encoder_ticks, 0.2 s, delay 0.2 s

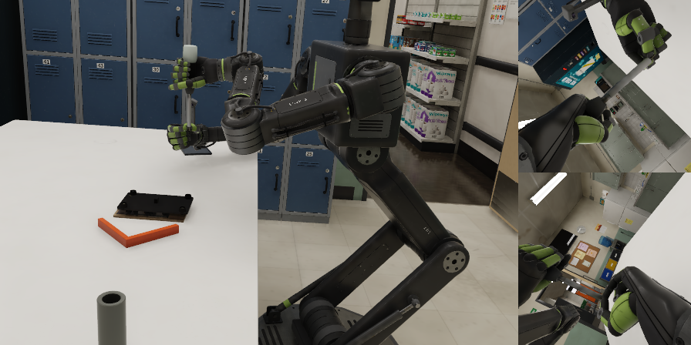R joints 12 38 -22 94 146 -50 0, 435 -114 165, -29 91 29, 95 31 0, 0, tips 18 41 106, 19 52 106, 7 45 64, -10 43 57, -22 42 52. L joints 69 -1 -74 111 -8 -96 -27, 497 -92 301, 92 40 -6, -38 91 17, 0, tips 35 -64 103, 20 -37 68, 5 -36 69, -9 -31 65, -21 -29 64. Torso joints 352. Base. Camera 553 1269 507, -22 -92 -31, -98 21 7
2183,2479,1793,3123,3707,1476,2053,0,18,41,106,19,52,106,7,45,64,-10,43,57,-22,42,52,2834,2034,1207,3312,1958,959,1742,0,35,-64,103,20,-37,68,5,-36,69,-9,-31,65,-21,-29,64,352,0,0,2048

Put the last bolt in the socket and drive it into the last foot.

2184,2479,1792,3122,3706,1476,2054,0,18,43,105,20,51,106,7,45,65,-10,42,58,-21,41,52,2836,2029,1210,3301,1960,964,1742,0,35,-64,102,21,-44,58,5,-45,57,-10,-43,51,-23,-41,48,352,0,0,2048
